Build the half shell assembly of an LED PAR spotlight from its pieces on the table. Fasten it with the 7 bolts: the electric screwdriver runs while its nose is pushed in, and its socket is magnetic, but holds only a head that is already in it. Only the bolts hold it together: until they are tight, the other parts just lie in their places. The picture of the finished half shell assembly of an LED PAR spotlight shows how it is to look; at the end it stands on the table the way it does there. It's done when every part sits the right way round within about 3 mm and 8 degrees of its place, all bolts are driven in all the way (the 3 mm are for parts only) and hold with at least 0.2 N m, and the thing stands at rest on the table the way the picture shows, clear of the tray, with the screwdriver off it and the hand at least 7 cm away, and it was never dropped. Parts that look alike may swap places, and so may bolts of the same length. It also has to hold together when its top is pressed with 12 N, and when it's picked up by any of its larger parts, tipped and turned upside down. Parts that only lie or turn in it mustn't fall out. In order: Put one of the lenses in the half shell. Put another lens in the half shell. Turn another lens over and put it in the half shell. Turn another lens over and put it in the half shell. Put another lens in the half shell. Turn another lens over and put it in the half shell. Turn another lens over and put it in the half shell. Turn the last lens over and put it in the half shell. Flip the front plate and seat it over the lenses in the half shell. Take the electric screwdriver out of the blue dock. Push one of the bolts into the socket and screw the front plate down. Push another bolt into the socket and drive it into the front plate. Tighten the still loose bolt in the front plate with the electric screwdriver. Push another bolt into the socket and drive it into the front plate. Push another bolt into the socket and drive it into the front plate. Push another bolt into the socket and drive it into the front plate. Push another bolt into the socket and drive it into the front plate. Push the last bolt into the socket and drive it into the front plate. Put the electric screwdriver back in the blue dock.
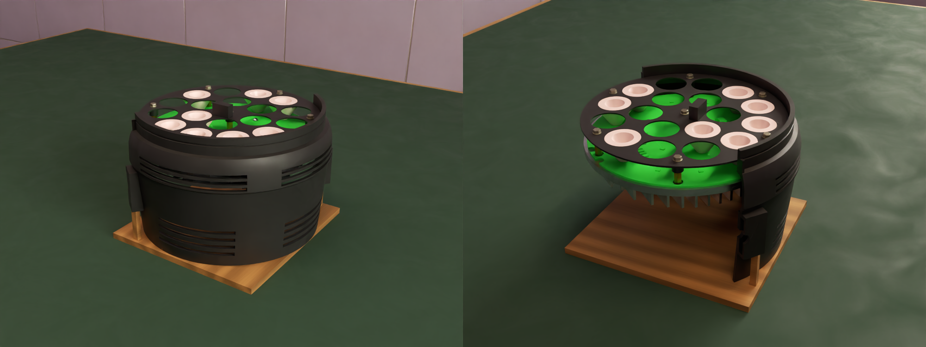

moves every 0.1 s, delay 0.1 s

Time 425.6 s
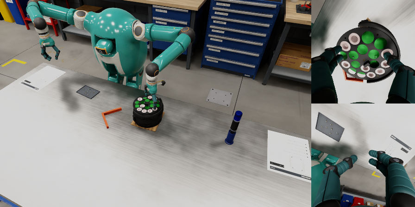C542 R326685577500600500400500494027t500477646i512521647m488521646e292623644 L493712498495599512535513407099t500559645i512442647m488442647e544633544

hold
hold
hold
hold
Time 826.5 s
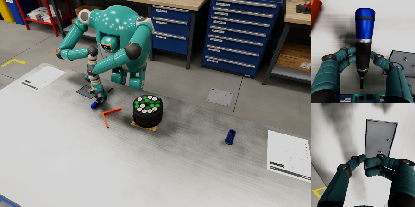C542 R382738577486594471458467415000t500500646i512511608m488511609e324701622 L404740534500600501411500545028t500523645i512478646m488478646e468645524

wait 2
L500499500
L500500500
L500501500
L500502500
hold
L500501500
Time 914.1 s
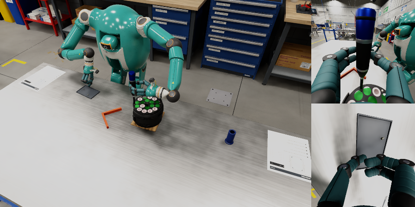C542 R377738572487595470462468413000t500500646i512511608m488511609e325704628 L469681494409501541541500591028t500523645i512478646m488478646e526644535

hold
L500499500
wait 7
L500501500
L500503501
L500504501
L500505500
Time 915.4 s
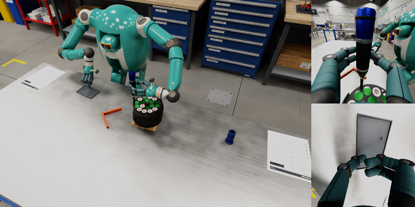C542 R377738572487595470462468413000t500500646i512511608m488511609e325704628 L469681494409501541541500591028t500523645i512478646m488478646e526644535

hold
hold
L500504500
hold
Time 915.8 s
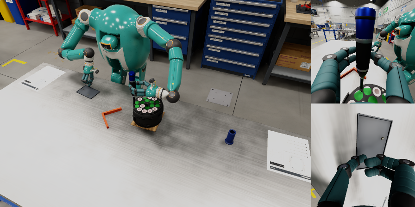C542 R377738572487595470462468413000t500500646i512511608m488511609e325704628 L469682494409501541541500591028t500523645i512478646m488478646e526645535

hold
hold
hold
hold
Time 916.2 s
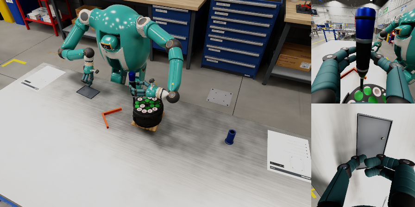C542 R377738572487595470462468413000t500500646i512511608m488511609e325704628 L469682494409501541541500591028t500523645i512478646m488478646e526645535

L500504500
hold
hold
hold
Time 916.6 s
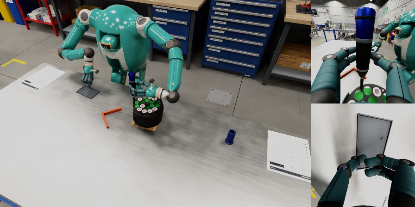C542 R377738572487595470462468413000t500500646i512511608m488511609e325704628 L469682494409501541541500591028t500523645i512478646m488478646e525645535

hold
L501504500
hold
hold
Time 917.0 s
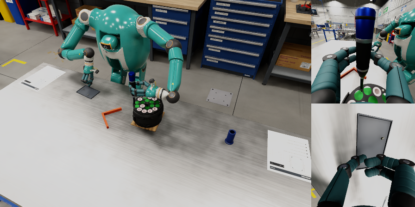C542 R377738572487595470462468413000t500500646i512511608m488511609e325704628 L469682494409501541541500591028t500523645i512478646m488478646e525645535

hold
L500504500
hold
hold
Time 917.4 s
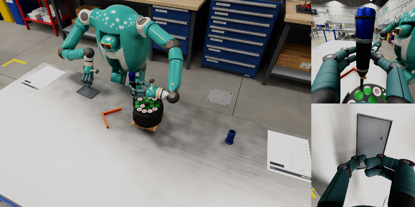C542 R377738572487595470462468413000t500500646i512511608m488511609e325704628 L469682494409501541541500591028t500523645i512478646m488478646e525645535

hold
L501504500
hold
hold
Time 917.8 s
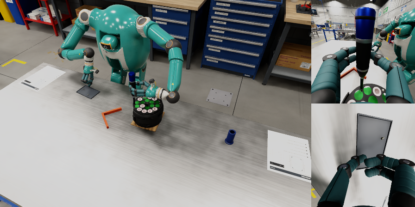C542 R377738572487595470462468413000t500500646i512511608m488511609e325704628 L469682494409501541541500591028t500523645i512478646m488478646e525646535

L500505500
hold
L500504500
hold
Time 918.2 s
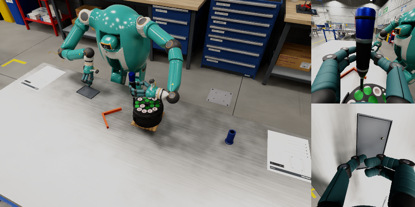C542 R377738572487595470462468413000t500500646i512511608m488511609e325704628 L469683494409501541541500591028t500523645i512478646m488478646e525646535

hold
L501504500
hold
hold
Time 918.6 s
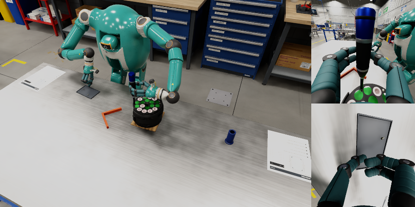C542 R377738572487595470462468413000t500500646i512511608m488511609e325704628 L469683494409501541541500591028t500523645i512478646m488478646e525646535

hold
Li500518494m500518494
L501504501i500516496m500516495
L501505500500500499500i500518494m500518494
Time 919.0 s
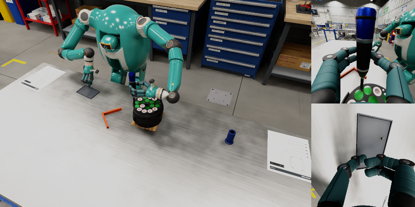C542 R377738572487595470462468413000t500500646i512511608m488511609e325704628 L469683494409501541541500591028t500524645i512478646m488478646e526646535

hold
L500504500m500519493
hold
hold
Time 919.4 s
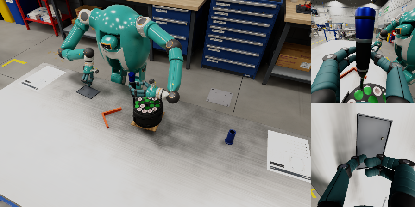C542 R377738572487595470462468413000t500500646i512511608m488511609e325704628 L469683494409501541541500591028t500523645i512478646m488478646e526646535

L501504500
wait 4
Le521541516
hold
hold
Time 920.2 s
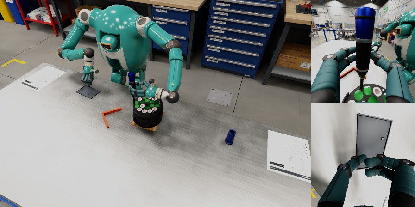C542 R377738572487595470462468413000t500500646i512511608m488511609e325704628 L467683495409500542542500591028t500523645i512478646m488478646e528651537

hold
hold
hold
hold
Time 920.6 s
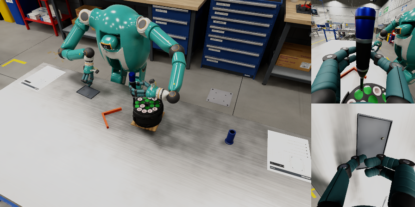C542 R377738572487595470462468413000t500500646i512511608m488511609e325704628 L469683494409501541541500591028t500523645i512478646m488478646e531656539

hold
hold
hold
hold
hold
hold
hold
hold
hold
hold
hold
hold
hold
hold
hold
hold
hold
hold
hold
Li500520493
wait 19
R492500503500498500500 L500503500
R479500508500496500500 L500500500
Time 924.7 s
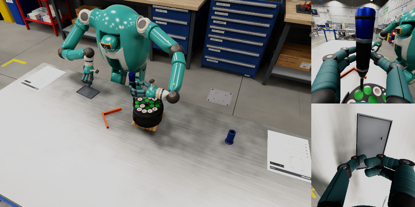C542 R377738572487595470462468413000t500500646i512511608m488511609e325704628 L469683494409501541541500591028t500523645i512478646m488478646e531656539

R476499509500496500500 L500496500
R487499505 L500490500
R497500501500499500500 L501485500
L501480499
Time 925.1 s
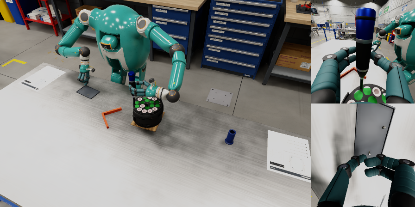C542 R370738575489595470466468412000t500500646i512511608m488511609e318700635 L469680494409502541541500591028t500523645i512478646m488478646e532653540

L500485500
L499489500
L500493500
hold
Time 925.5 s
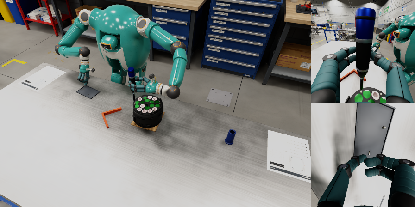C542 R370738575488595469467467412000t500500646i512511608m488511609e318700635 L469674494409502541541500591028t500523645i512478646m488478646e533650541

hold
hold
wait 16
R500501499
R497504496500498500500
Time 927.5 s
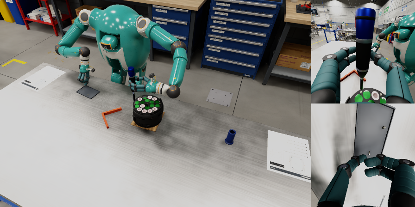C542 R370738575488595470466467412000t500500646i512511608m488511609e318700635 L469674494409502541541500591028t500523645i512478646m488478646e533650541

R494507492500497500500
R493509492500497500500
R495509494
R497508497
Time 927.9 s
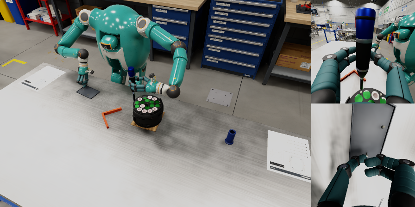C542 R368742572490595469470468410000t500500646i512511608m488511609e317699636 L469674494409502541541500591028t500523645i512478646m488478646e533650541

R496505497
R495502497
R494501496
R495500495
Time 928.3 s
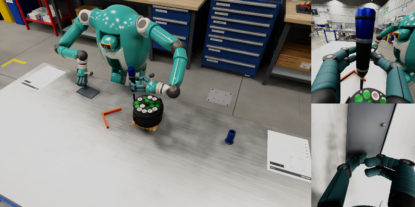C542 R366743570490595469470468410000t500500646i512511608m488511609e316699637 L469674494409502541541500591028t500523645i512478646m488478646e533650541

R496500494
R498500493
R499500492
R501500493
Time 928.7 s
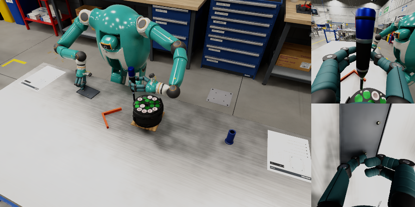C542 R365743567490595469470467410000t500500646i512511608m488511609e316699635 L469674494409502541541500591028t500523645i512478646m488478646e533650541

R501499494
R501498497
R500496499
R500493503
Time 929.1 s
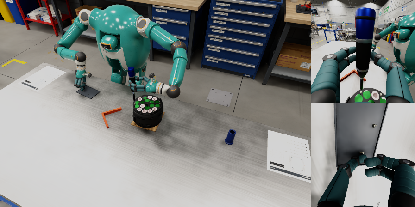C542 R365742566490595469470468410000t500500646i512511608m488511609e317698634 L469674494409502541541500591028t500523645i512478646m488478646e533650541

R502491508
R506492516
R510494521e498500506
R510496520
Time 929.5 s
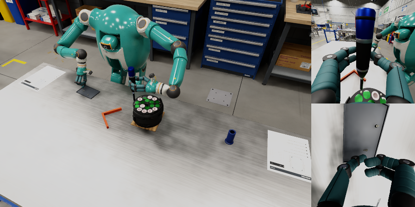C542 R367739572490595469470467410000t500500646i512511608m488511609e316698635 L469674494409502541541500591028t500523645i512478646m488478646e533650541

R508497515
R505499509
hold
hold
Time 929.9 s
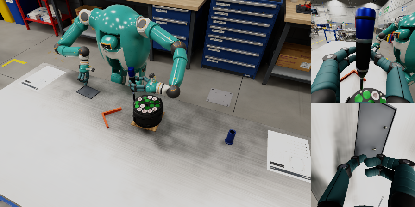C542 R370738576490595469470467410000t500500646i512511608m488511609e316699636 L469674494409502541541500591028t500523645i512478646m488478646e533650541

hold
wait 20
R502500499500504500500 L498498501498500500500
R504500497500512500500 L496496502496500501500
R504500497500512500500 L490493504489499502500
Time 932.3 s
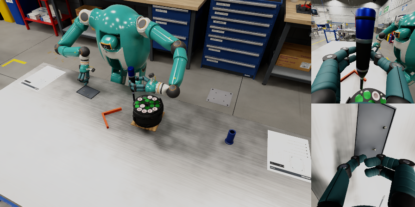C542 R370738575487595470463467413000t500500646i512511608m488511609e319701635 L468673494409502541541503591028t500523645i512478646m488478646e534650541

R502500499500506500500 L482492506481498503500
L474491508472498504500
L469493509466499505500
L466493509462500505500
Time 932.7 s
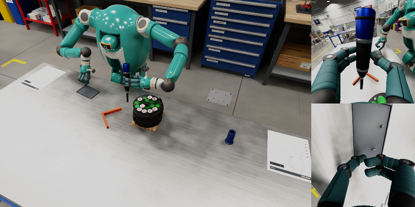C542 R371738575486595471458467415000t500500646i512511608m488511609e320702634 L458671497407512536538539584028t500523645i512478646m488478646e537645544

L465494509461501504500
L465493510461502503500
R500500500 L465493510461504503500
L466493510461505502500
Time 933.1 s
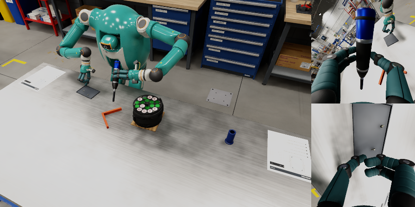C542 R371738575486595471458468415000t500500646i512511608m488511609e320702634 L444669500408525529537576553028t500523645i512478646m488478646e539642545

L465494510461506501500
L465493509462507500500
L465493510462509499500
L465493510462510499500
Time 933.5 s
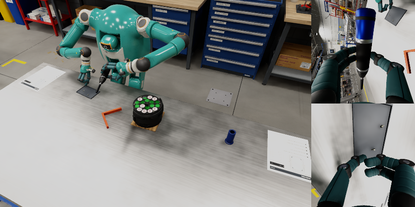C542 R371738575486595471458468415000t500500646i512511608m488511609e320702634 L429667504410539520539592499028t500524645i512478646m488478646e537640544

L465493510463512498500
L466495510464513497500
L466498510464514496500
L468505510465514495500
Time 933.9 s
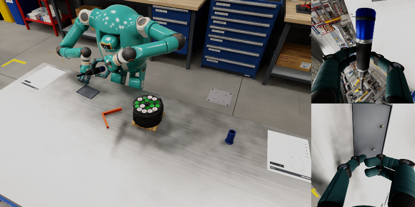C542 R371738575486595471458468415000t500500646i512511608m488511609e320702634 L412666509416553510536570438028t500523645i512478646m488478646e528638537

L470510509465515494500e476493486
L472516508466517493500
L473520508467518492500
L474521508467519492500
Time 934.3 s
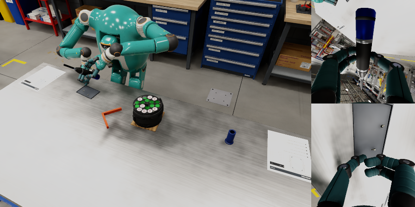C542 R371738575486595471458467415000t500500646i512511608m488511609e320703633 L400673512423564500521526406028t500523645i512478646m488478646e517636531

L474523509468520491500
L474524509469521489500
L474524508470521489500e463498491
L475524507471522488500
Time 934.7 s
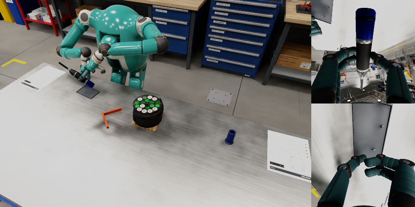C542 R371738575486595471458468415000t500500646i512511608m488511609e320702633 L388684515433573491490479403028t500523645i512478646m488478646e502637526

L474523508472524487500
L474525508474524486500
L474523508474524485500
L474523508475525484500e453495501
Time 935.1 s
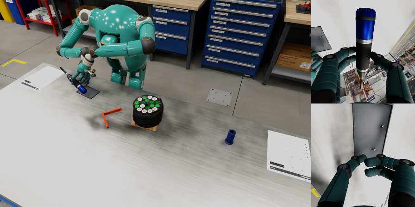C542 R371738575486595471458468415000t500500646i512511608m488511609e320702634 L377694518444581482451450428028t500523645i512478646m488478646e484637524

L474523509476526484500
L474523509478527483500
L474523508479527482500
L473523507480527481500
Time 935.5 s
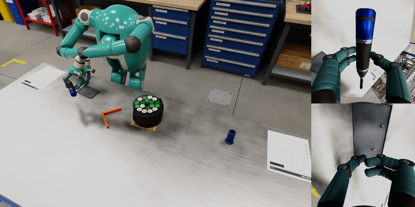C542 R371738575486595471458467415000t500500646i512511608m488511609e320702634 L366705521458587474417451473028t500523645i512478646m488478646e463636527

L473523508481527480500
L474523509483528480500i500520492
L474523508485528480500
L478522509487525481500
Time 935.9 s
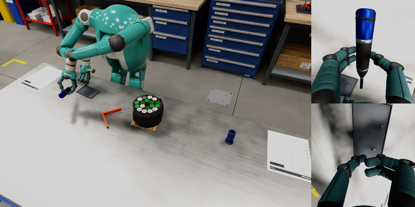C542 R371738575486595471458468415000t500500646i512511608m488511609e320702634 L356715524470589466405474515028t500523645i512478646m488478646e446637533

L483520511489521484500
L490517512492515489500
L498515513496509493500
L503510511
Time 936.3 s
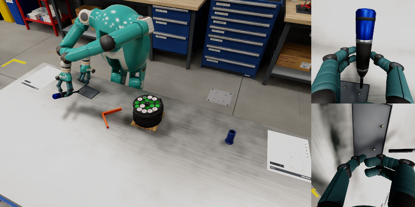C542 R371738575486595471458468415000t500500646i512511608m488511609e320702634 L350724529480590461410499544028t500523645i512478646m488478646e430643543

L504506508
L503502505500500500500
hold
hold
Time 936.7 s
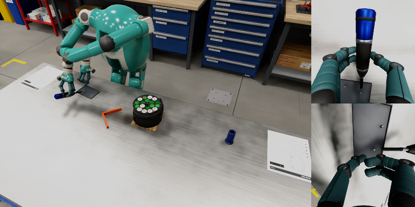C542 R371738575486595471458468415000t500500646i512511608m488511609e320702634 L351726531481590461410500544028t500523645i512478646m488478646e430643544

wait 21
R500501499 L500499501
R499503493 L501501503e499497501
R498506488 L503503504
R497508486 L504504505501500499500
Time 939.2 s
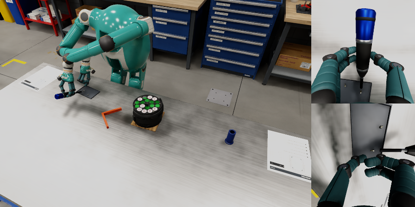C542 R370739573486595471458468415000t500500646i512511608m488511609e321702633 L351727532481590461410500544028t500523645i512478646m488478646e430643544

R497509487500499500500 L504504505
R498507492 L502503504
R499505497 L501502502
hold
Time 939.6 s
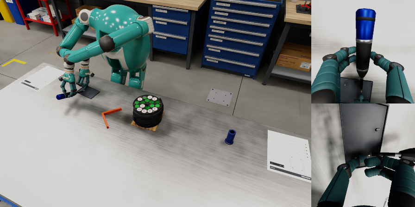C542 R369743568486595471459468415000t500500646i512511608m488511609e321702632 L353729534481590461410500544028t500523645i512478646m488478646e430643544

hold
R500500500
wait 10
L500499501
R500500499 L501499503
R500500498 L501499504
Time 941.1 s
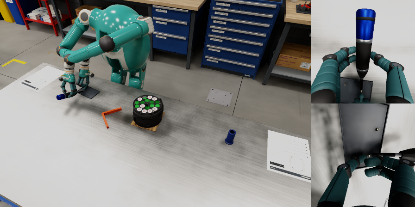C542 R369743568486595471459468415000t500500646i512511608m488511609e321702632 L353729534481590462410500544028t500523645i512478646m488478646e430643544

L501499503
hold
R499500500
hold
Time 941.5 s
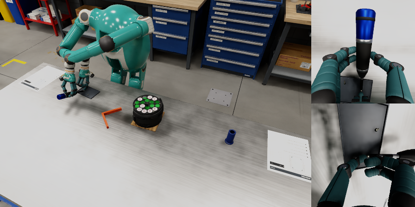C542 R369743568486595471459468415000t500500646i512511608m488511609e321702632 L353729535481590462410500544028t500523645i512478646m488478646e430643544

R500500500
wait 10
R499500499
R499500498
hold
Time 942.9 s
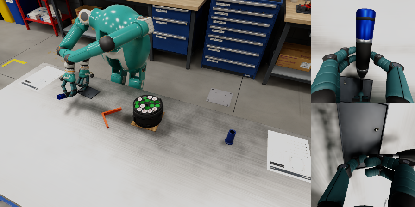C542 R369743567486595471459468415000t500500646i512511608m488511609e321702632 L353729535481590462410500544028t500523645i512478646m488478646e430643544

R500500499
R499500498
hold
hold
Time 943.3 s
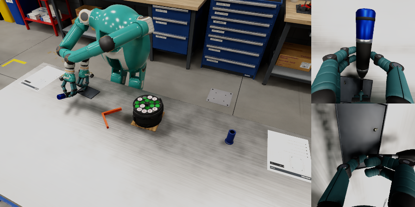C542 R369743567486595471459468415000t500499646i512511608m488511609e321702631 L353729535481590461410500544028t500523645i512478646m488478646e430643544

R500500500
L501499501
Rt500502499
hold
